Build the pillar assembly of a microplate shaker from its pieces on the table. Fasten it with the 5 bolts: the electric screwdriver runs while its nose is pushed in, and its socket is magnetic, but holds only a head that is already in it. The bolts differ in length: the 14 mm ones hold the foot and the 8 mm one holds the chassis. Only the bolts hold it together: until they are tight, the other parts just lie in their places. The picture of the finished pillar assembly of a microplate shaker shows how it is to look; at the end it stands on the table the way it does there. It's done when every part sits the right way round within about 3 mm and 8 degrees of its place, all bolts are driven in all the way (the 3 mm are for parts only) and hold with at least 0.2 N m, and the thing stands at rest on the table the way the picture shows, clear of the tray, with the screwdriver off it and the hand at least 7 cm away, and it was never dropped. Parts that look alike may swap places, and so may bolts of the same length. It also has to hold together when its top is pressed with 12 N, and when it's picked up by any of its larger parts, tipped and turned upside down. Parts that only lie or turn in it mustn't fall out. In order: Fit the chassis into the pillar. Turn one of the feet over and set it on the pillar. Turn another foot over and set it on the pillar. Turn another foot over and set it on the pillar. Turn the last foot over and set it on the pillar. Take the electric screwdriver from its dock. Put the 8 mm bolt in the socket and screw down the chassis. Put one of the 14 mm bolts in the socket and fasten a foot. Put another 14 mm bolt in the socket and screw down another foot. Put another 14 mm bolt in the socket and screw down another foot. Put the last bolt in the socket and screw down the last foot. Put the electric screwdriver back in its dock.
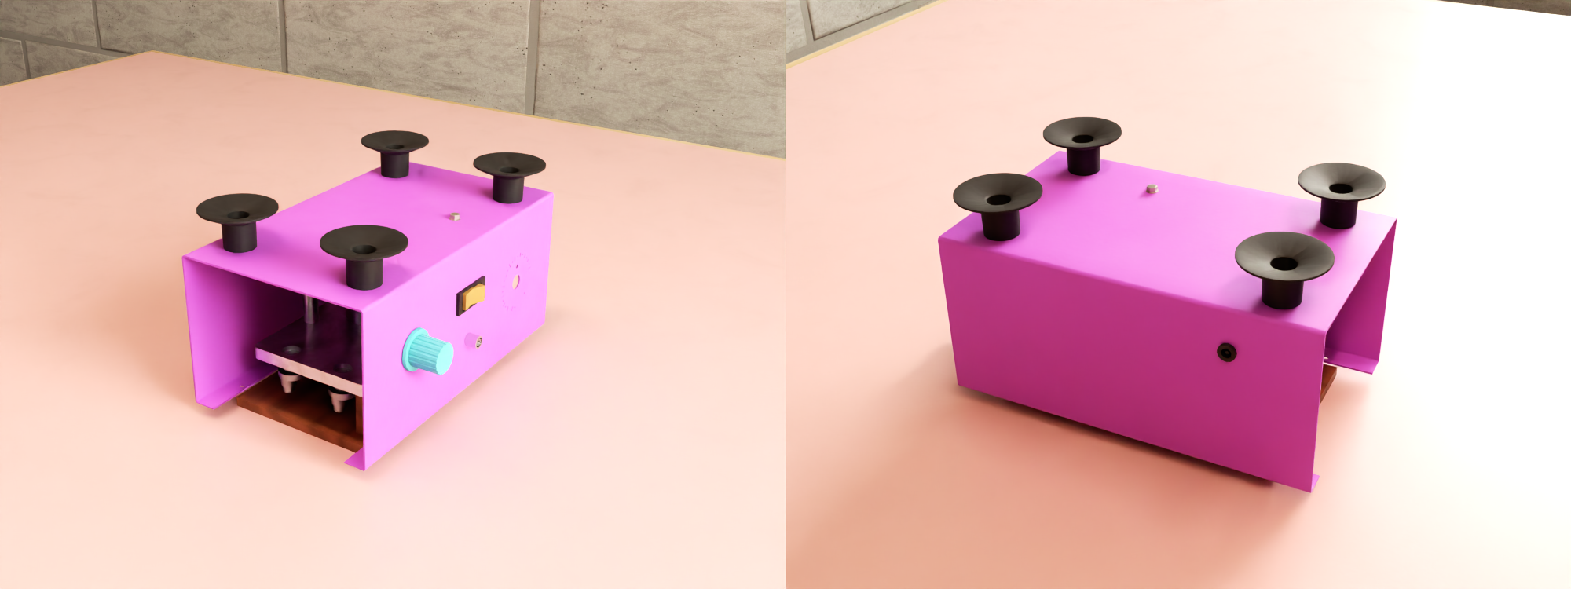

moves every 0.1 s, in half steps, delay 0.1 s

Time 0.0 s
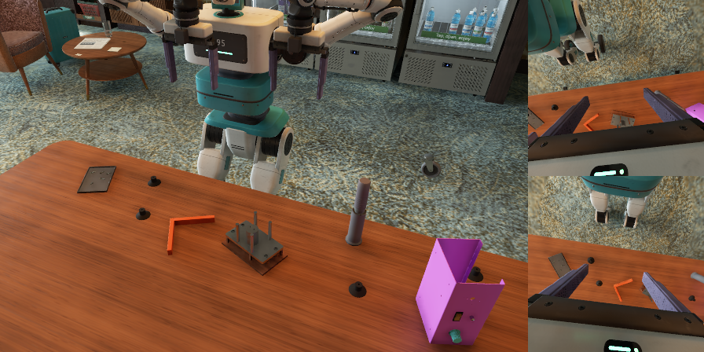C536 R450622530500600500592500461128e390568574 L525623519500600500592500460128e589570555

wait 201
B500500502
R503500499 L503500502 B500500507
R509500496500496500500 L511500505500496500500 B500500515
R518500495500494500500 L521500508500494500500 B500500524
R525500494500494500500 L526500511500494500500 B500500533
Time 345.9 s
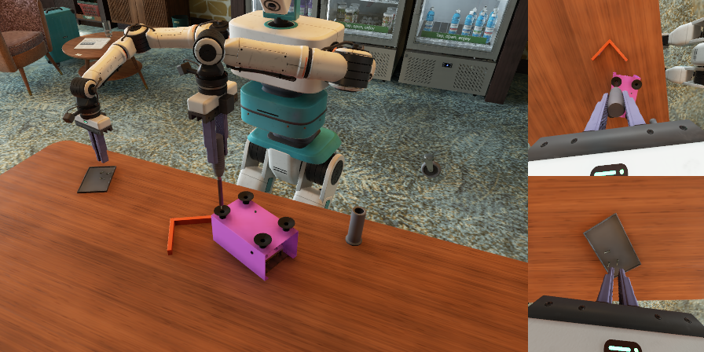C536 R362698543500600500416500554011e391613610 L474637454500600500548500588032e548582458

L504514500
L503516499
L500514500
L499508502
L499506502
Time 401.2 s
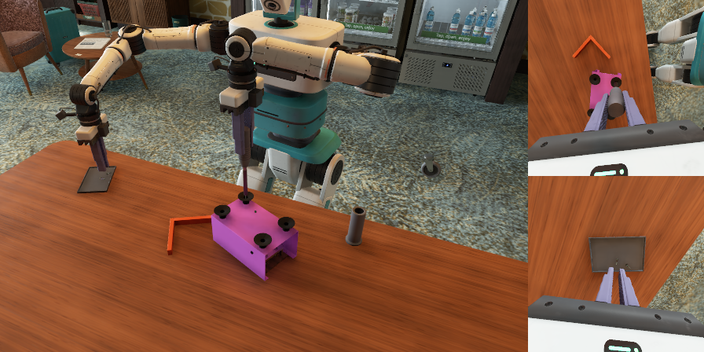C536 R366698531501600500509500600013e390611599 L489640470500600500547500588032e562583454

L500504500
L502504501
L502504501
L501506503
L499506502500502500500
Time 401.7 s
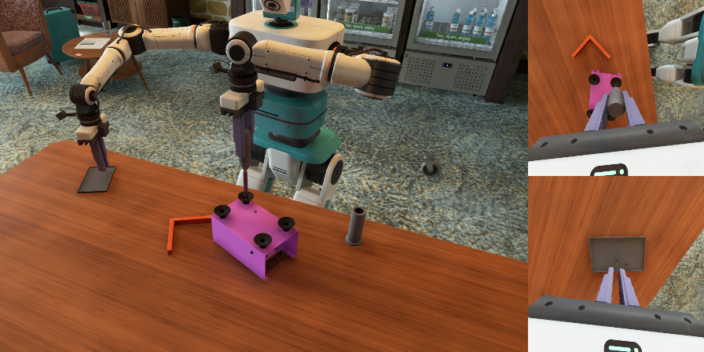C536 R366698531501600500509500600013e390611599 L489642470500600500547500588032e562584454

L499506502
hold
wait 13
L500502500
L500498500
L502498501
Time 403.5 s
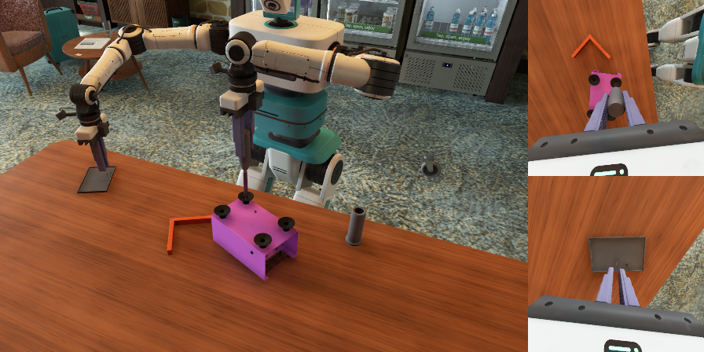C536 R366698531501600500509500600013e390611599 L489642470500600500548500588032e562585454

L501498503
hold
L500502500
L499504497
L498506499
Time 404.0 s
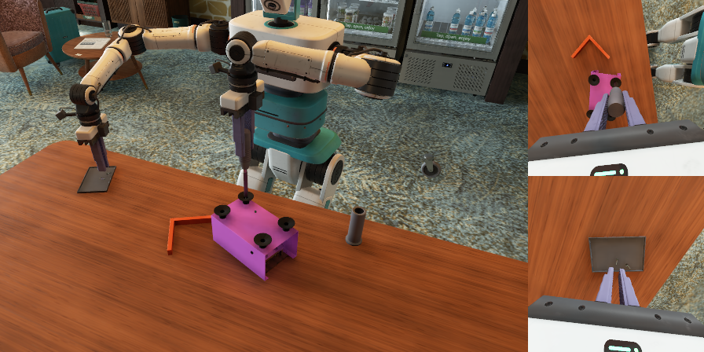C536 R366698531501600500509500600013e390611599 L489642470500600500548500588032e562585454

hold
hold
hold
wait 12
L500502500
L500498500
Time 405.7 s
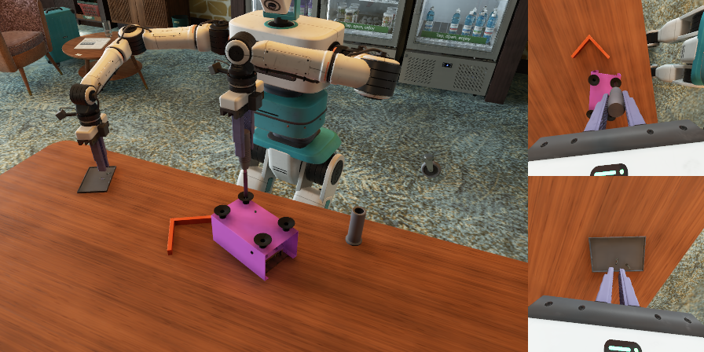C536 R367698531501600500509500600013e390611599 L489642470500600500548500588032e562585454

L498496499
L498494499
L498496499
L500502500
L502506501
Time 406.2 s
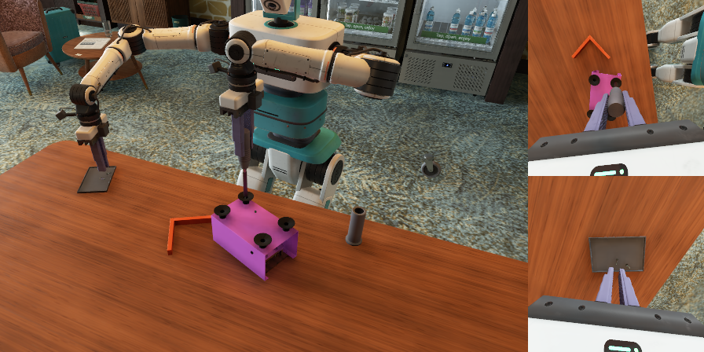C536 R366698531501600500509500600013e390611599 L489642470500600500548500588032e562584454

L502506501
hold
hold
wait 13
L501498503
L500500504
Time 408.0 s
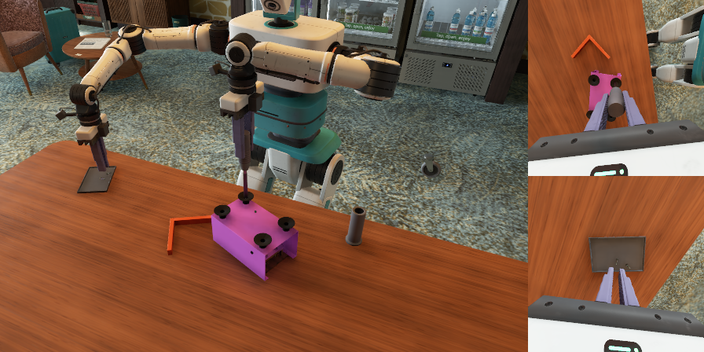C536 R366698531501600500509500600013e390611599 L489643470500600500548500588032e562585454

hold
L499502502
L500504500
L500504500
L503502499
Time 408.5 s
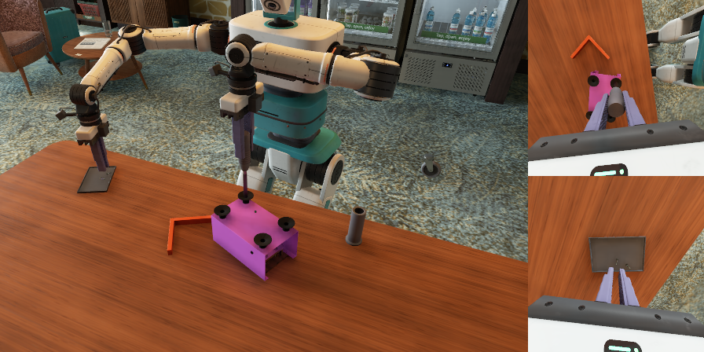C536 R366698531501600500509500600013e390611599 L489644471500600500548500588032e562585454

L503502499
hold
hold
hold
hold
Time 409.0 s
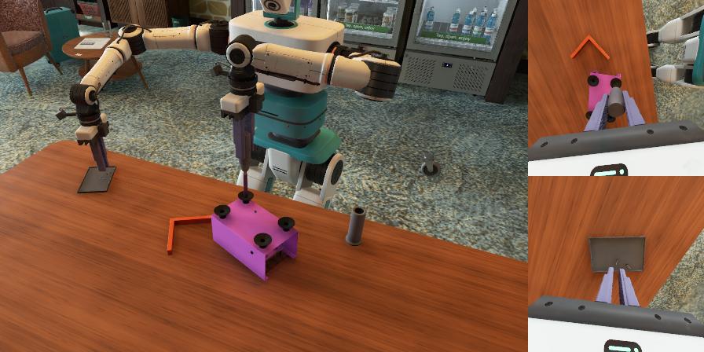C536 R366698531501600500509500600013e390611599 L489644470500600500548500588032e562586454

hold
hold
hold
hold
L501500498
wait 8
L499496497
hold
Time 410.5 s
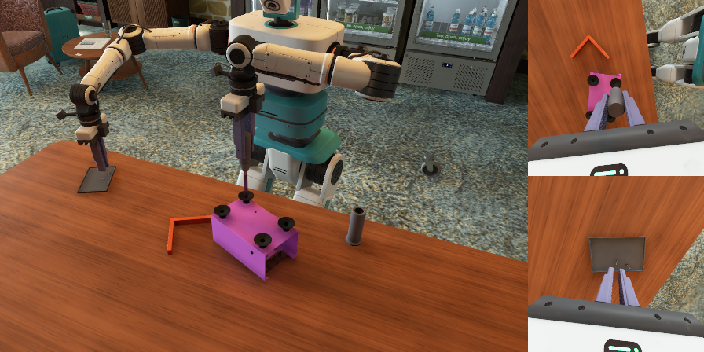C536 R366698531501600500509500600013e390611599 L489644470500600500548500588032e563586454

L497496498
L498498499
L498500499
L500502500
L503502499
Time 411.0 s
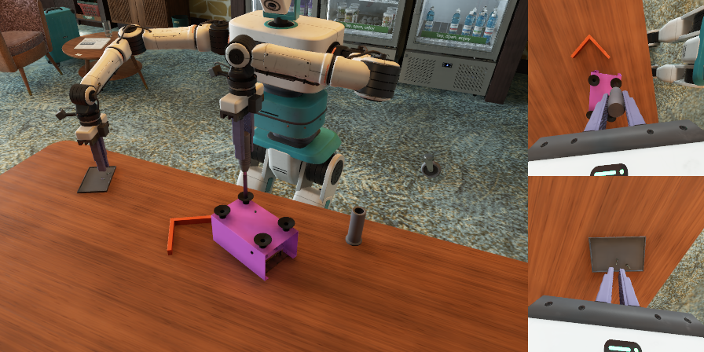C536 R366698531501600500509500600013e390611599 L489644470500600500548500588032e562586454

L503500499
L502500501
L500500504
hold
L497500501
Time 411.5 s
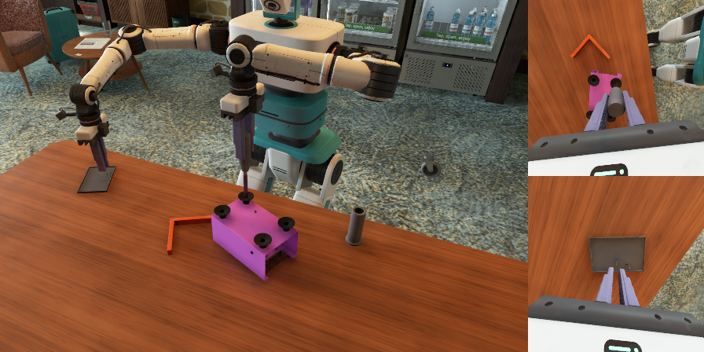C536 R366698531501600500509500600013e390611599 L489644470500600500548500588032e562586454

hold
L498498499
L499498497
Le503494502
L501498498
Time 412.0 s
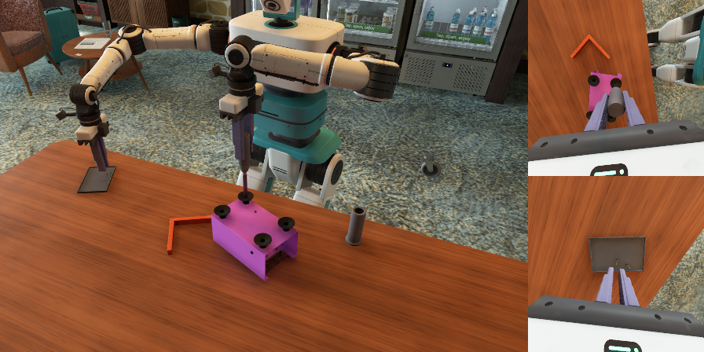C536 R366698531501600500509500600013e390611599 L489644470500600500548500588032e562586454

L503498499
L502500501
L502500501
L499500502
hold
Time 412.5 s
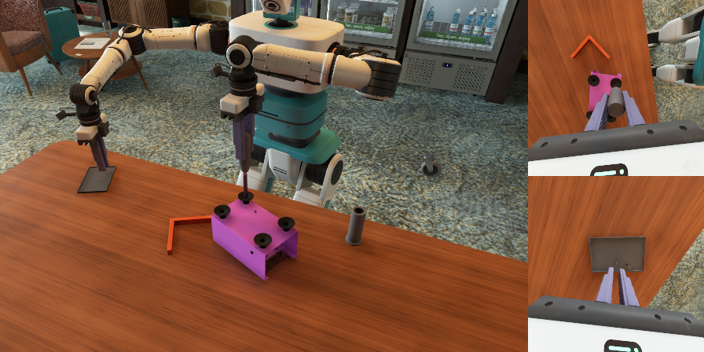C536 R366698531501600500509500600013e390611599 L489644470500600500548500588032e563585454

hold
hold
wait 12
L500502500
L499504502
L499508502
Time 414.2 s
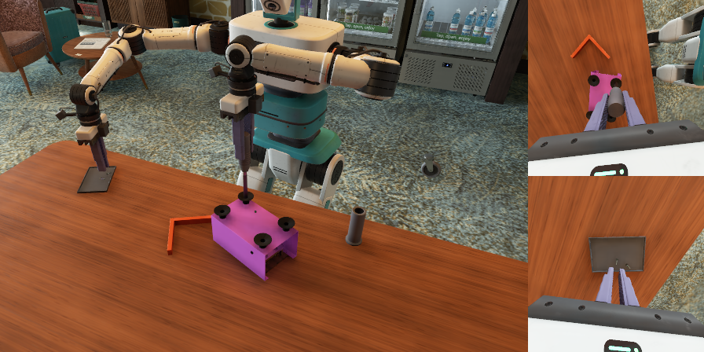C536 R366698531501600500509500600013e390611599 L489644470500600500548500588032e562585454

L498510499
L498510499
L500510500
L500510500
hold
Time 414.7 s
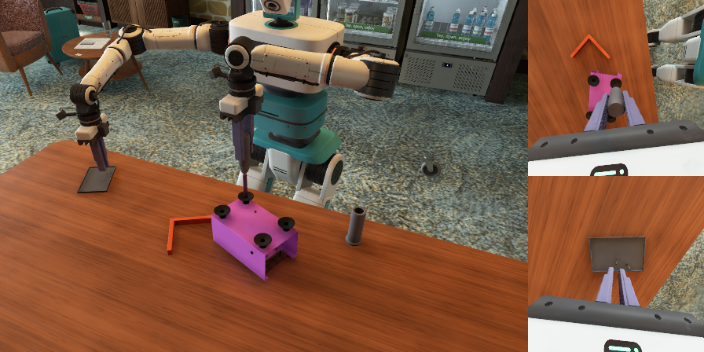C536 R367698531501600500509500600013e390611599 L489645470500600500548500588032e562585454

hold
hold
hold
L500508500
hold
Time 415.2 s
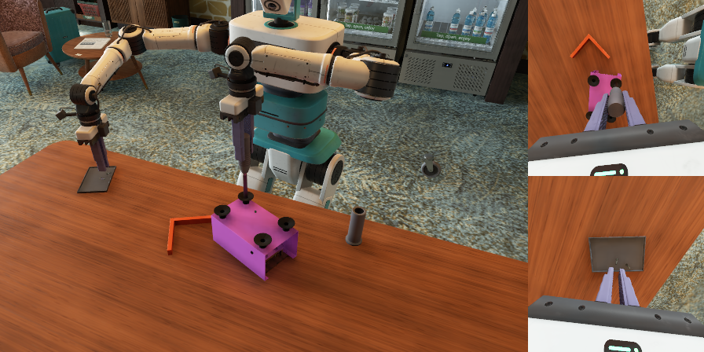C536 R367698531501600500509500600013e390611599 L489645470500600500548500588032e562585454

hold
L500508500
hold
hold
hold
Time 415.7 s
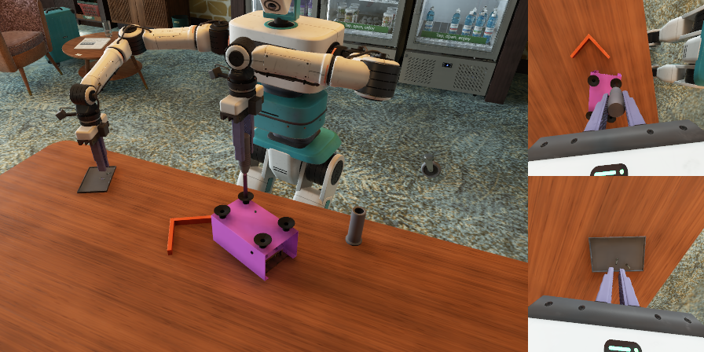C536 R367698531501600500509500600013e390611599 L489645470500600499548500588032e562585454

hold
hold
hold
hold
hold
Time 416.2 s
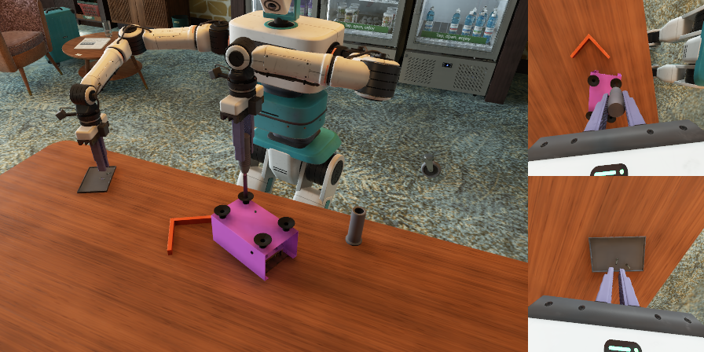C536 R367698531501600500509500600013e390611599 L489645470500600499548500588032e562585454

hold
hold
hold
hold
hold
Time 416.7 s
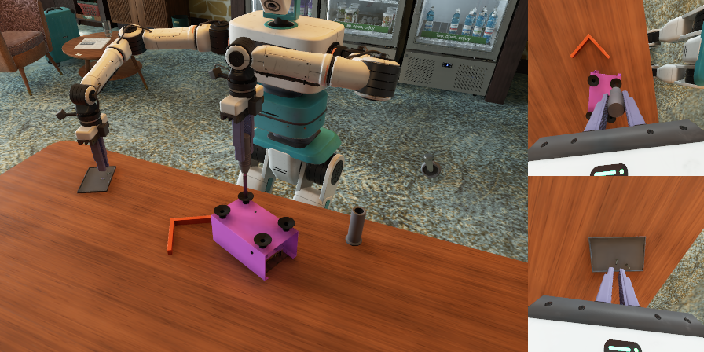C536 R367698531501600500509500600013e390611599 L489645470500600500548500588032e562585454

hold
L500508500
hold
hold
hold
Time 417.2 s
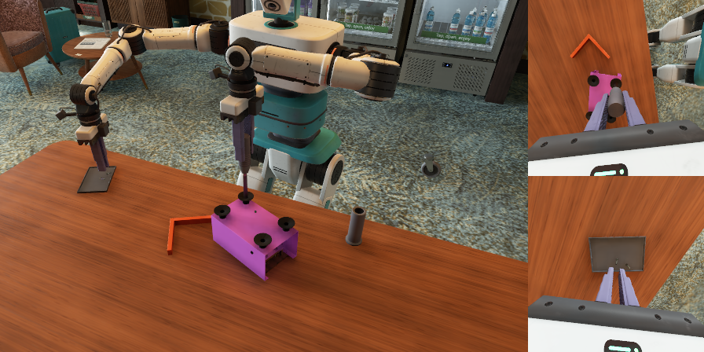C536 R367698531501600500509500600013e390611599 L489646470500600499548500588032e562586454

hold
hold
L499508497
hold
L498506499
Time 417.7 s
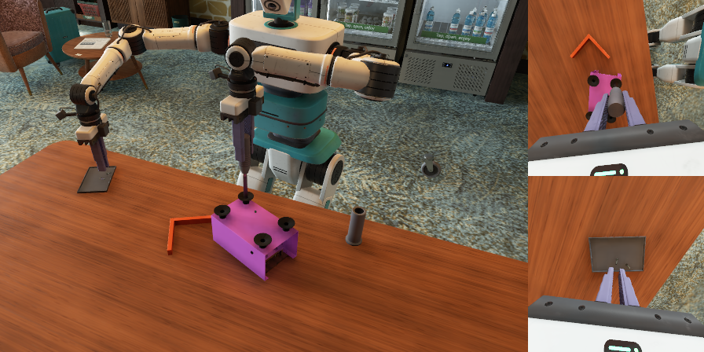C536 R367698531501600500509500600013e390611599 L489646470500600500548500588032e562586454

hold
hold
L500506500
hold
L500508500
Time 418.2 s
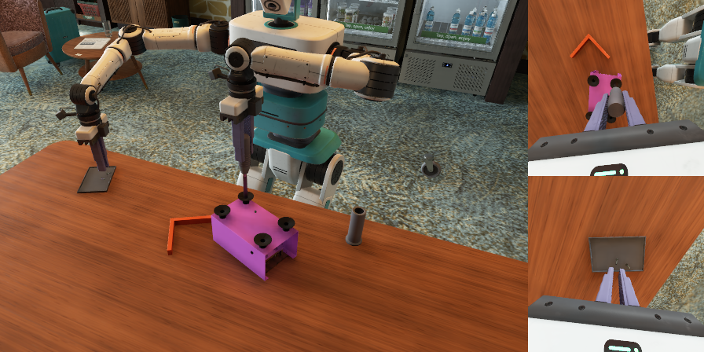C536 R367698531501600500509500600013e390611599 L489646470500600500548500588032e562586454

hold
hold
hold
hold
L501508498
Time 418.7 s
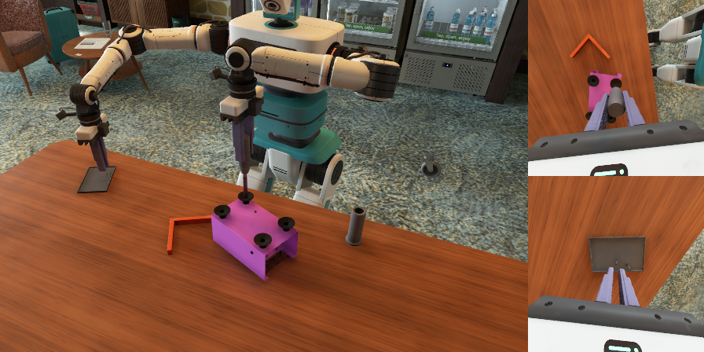C536 R367698531501600500509500600013e390611599 L489646470500600500548500588032e562586454

hold
hold
hold
hold
hold
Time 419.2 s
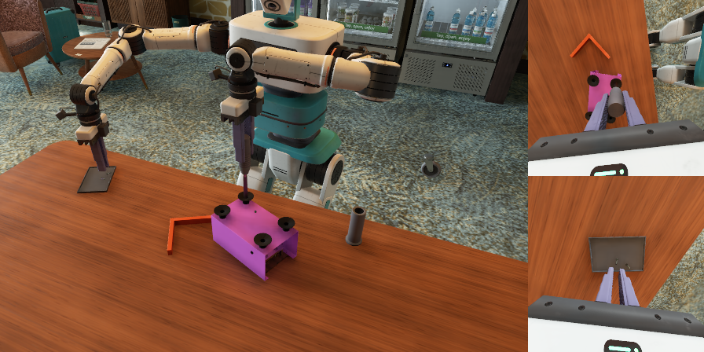C536 R367698531501600500509500600013e390611599 L489646470500600500547500588032e563586454

hold
L500508500
hold
hold
L500508500500500500500
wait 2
L498508499
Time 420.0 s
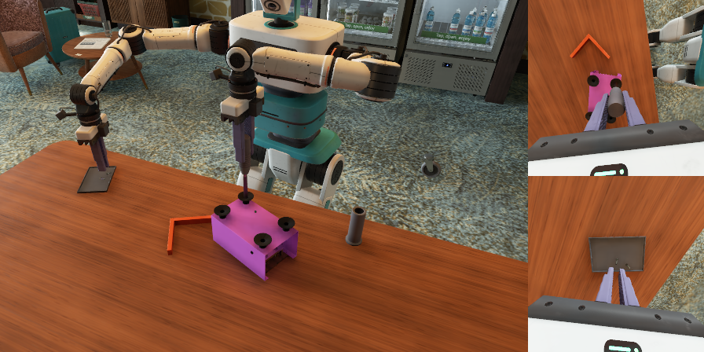C536 R367698531501600500509500600013e390611599 L489646470500600500548500588032e563586454

hold
hold
hold
hold
hold
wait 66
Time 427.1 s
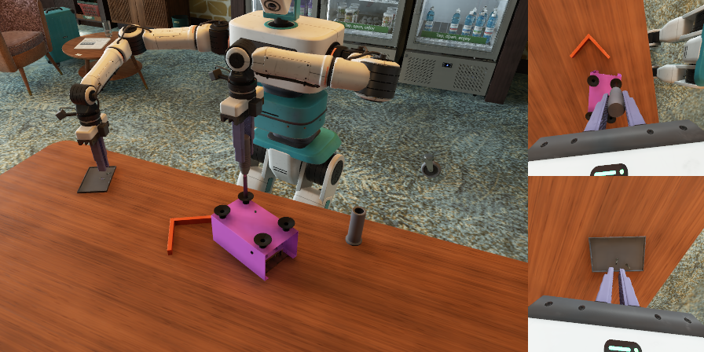C536 R367698531501600500509500600013e390611599 L489646470500600500548500588032e562586454

hold
hold
hold
hold
hold
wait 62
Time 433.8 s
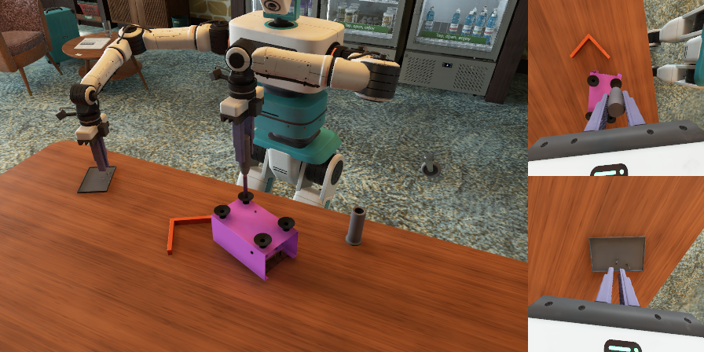C536 R367698531501600500509500600013e390611599 L489646470500600500548500588032e562586454

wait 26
R498508499 L500506500
R498518499 L500502500
R496530500500498500500 L500500500
R493542500 L500496500
R494540501502498501500 L500492500
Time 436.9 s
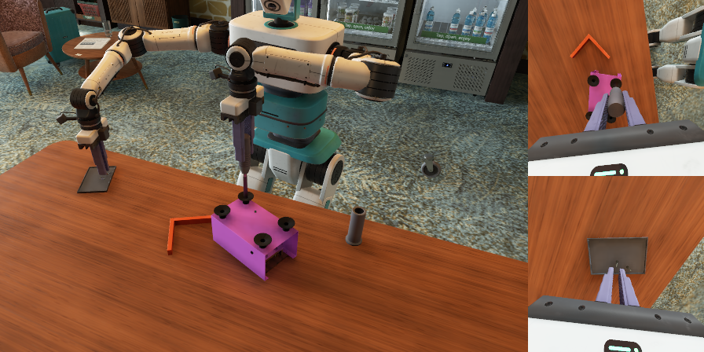C536 R366703531501600500509500600013e390612598 L489646470500600500548500588032e562586454

R496528500 L497488501
R498518499 L497476501
R500512500 L498468499
R500510500 L498470499
R501508503 L501478498
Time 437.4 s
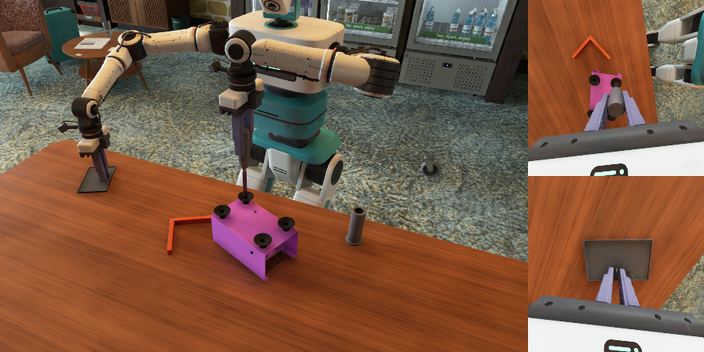C536 R365709530500600501508499600013e390615596 L489641470500600500548500588032e562584454

L502488501
R499506502 L500494500
R499506502500500500500
hold
hold
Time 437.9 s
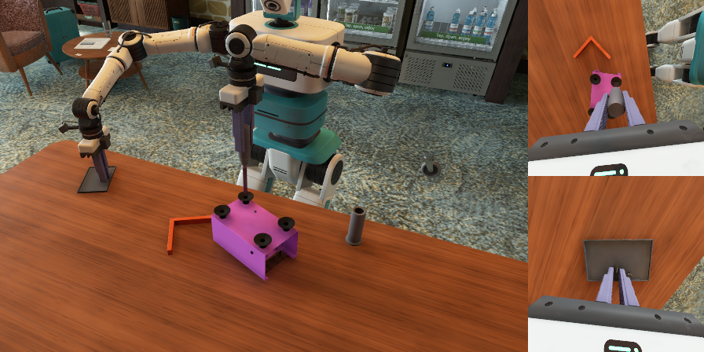C536 R365709530500600500508500600013e390615596 L489638470500600500548500588032e562583455

R501506503500500500487
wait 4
R500506500
hold
hold
hold
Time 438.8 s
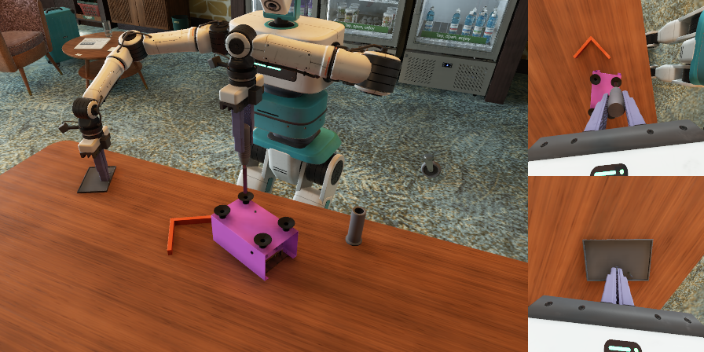C536 R365709531500600500508500600002e390615596 L489638470500600500548500588032e562583455

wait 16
L499498502
R499500502 L499496506500492500500
R499490502 L498492511500484500500
R507478500498494496500 L498486518500470500500
R518470495497486493500 L499480528500458500500
R537476490494472487500 L499482535500450500500e494472510
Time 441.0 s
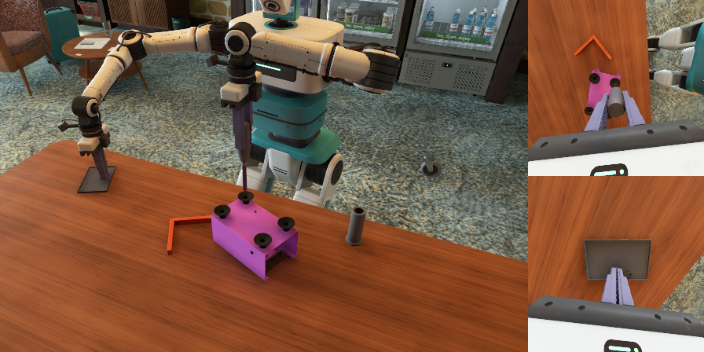C536 R366707531501600499506501600002e390615598 L489637472500600500536500593032e561581455

R555486485490458482500 L497484538500446500500
R571494481485450479500 L500490542500444500500
R578494478483446478500 L498496544500442500500
R580496477482444477500 L498500544500442500500
R582496478477444476500 L497504543502444501500
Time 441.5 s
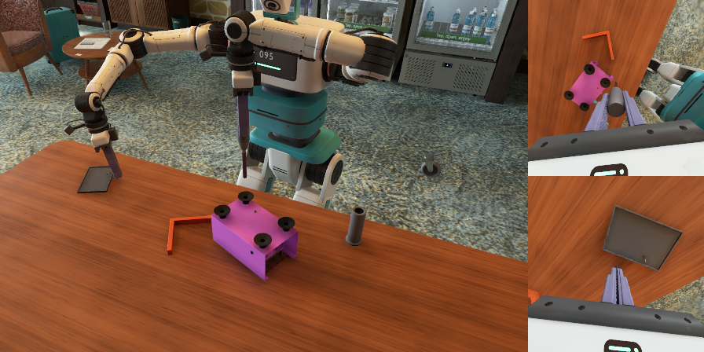C536 R381703526518598493468513594002e390615600 L488634483500600500486500599032e559575458

R581496480473446479500e501506506 L497510543502444501500e489476514
R578492481470448481500 L495512542500444500500
R580490482470448481500 L493516541500444500500
R581490484467450482500 L490522539500442500500
R582490483464452482500 L490526531500442500500
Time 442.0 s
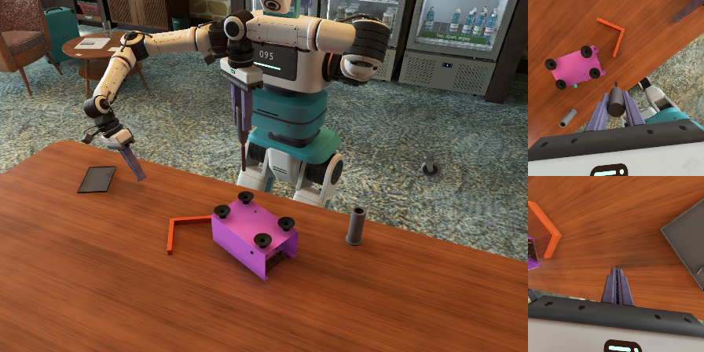C536 R403701521542589485433542561002e390617601 L487637494500600500438500578032e555569462

R581492480461452483500 L490530524500444500500
R579494479458454483500 L488534519500450500500
R579494479457456485500 L489532514500456500500
R577492482454458487500 L489524510500470500500
R574492483452460486500 L490514505502484501500
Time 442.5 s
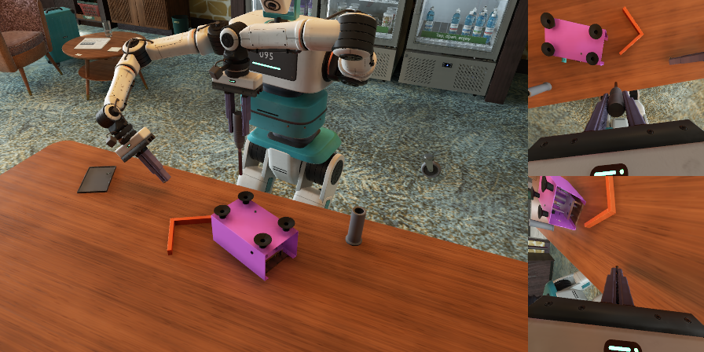C536 R425699516563574478425566508002e392623601 L484646500500600500408500539032e549566465

R574492483449462487500 L493506503
R577490480448464489500e508530491 L497500501500498500500
R579490479448468489500
R580492477445470489500
R579496479443472490500
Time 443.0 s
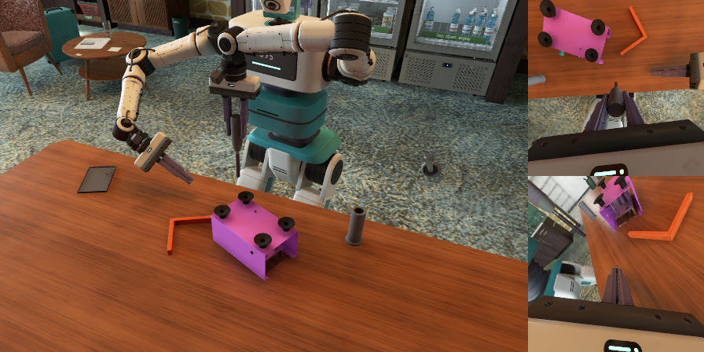C536 R446697511580554473440564451002e394632599 L483648501500600500405500532032e547567465

R576494481443476490500
R574490483443478490500
R572486484442480492500
R570486483442484492500
R566490482443488493500e528548485
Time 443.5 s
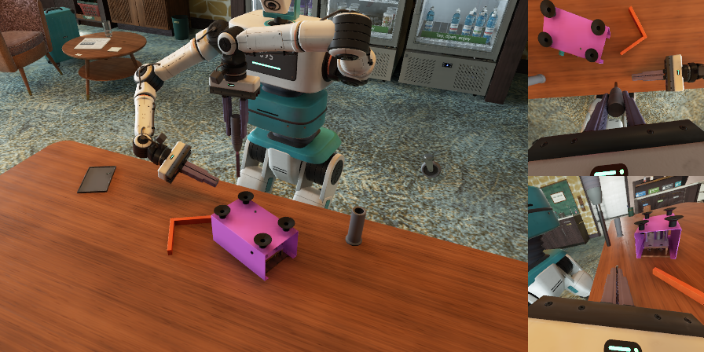C536 R467694506590530469461530413002e400646596 L483648501500600500405500532032e547567465

R551492487457492494500 Le501494506
R533494492473494497500
R515496498487498499500
hold
R500500500
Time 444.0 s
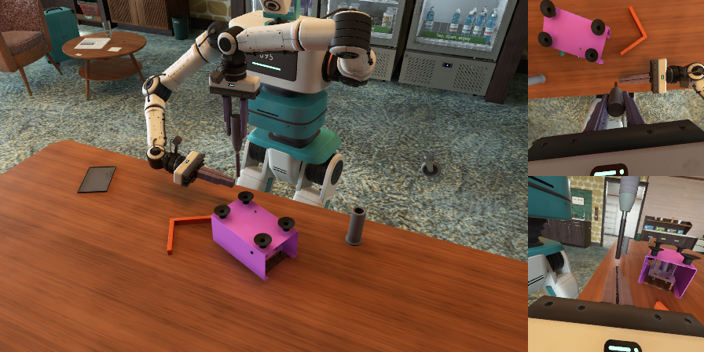C536 R479692503594515468468500405002e405654593 L483648501500600500405500532032e547566466

hold
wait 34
L497500501
L494502501
L489504503
L483504504
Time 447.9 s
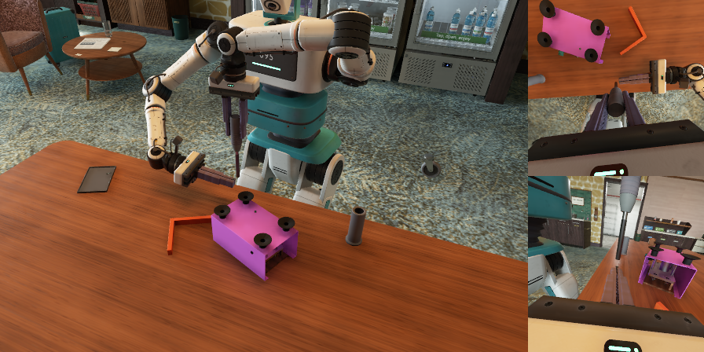C536 R479692503594515468468500405002e405654593 L482648501500600500405500532032e547566466

L483504504
L486502503
L493502503
L497504501
L500506500
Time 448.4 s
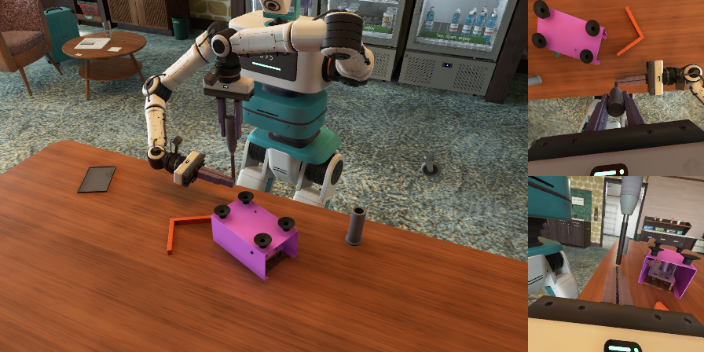C536 R479692503594515468468500405002e405654593 L479650502500600500405500532032e543567467

L502506501
L500502500
L498500499
R500498500 L501500498
L503500499
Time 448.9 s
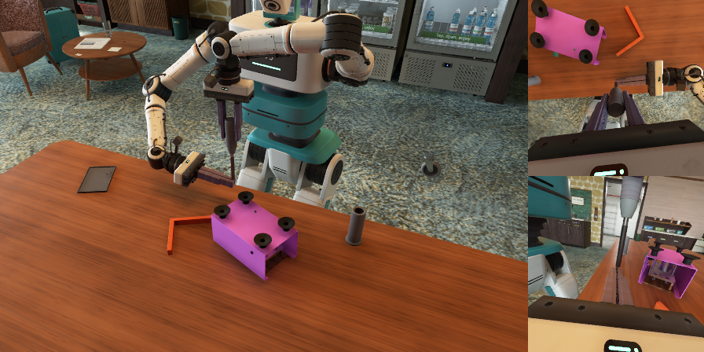C536 R479692503594515468468500405002e405654593 L478651502500600500405500532032e543567466

L504498500
L504500505
L501500506
L497500505
R500498500 L494500501
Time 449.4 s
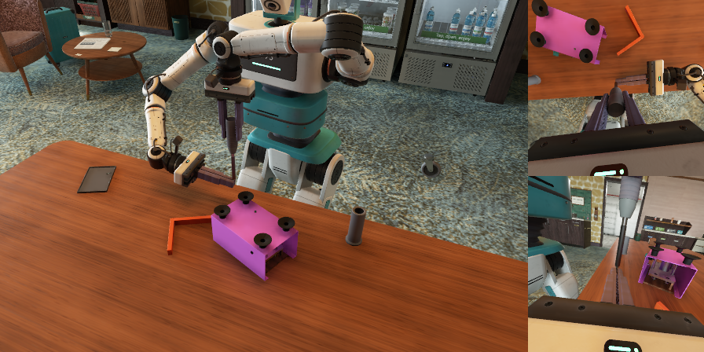C536 R479692503594515468468500405002e405654593 L479651502500600500405500532032e543567467

L494500499
L497500498
L499498497
L501498498
L502500501
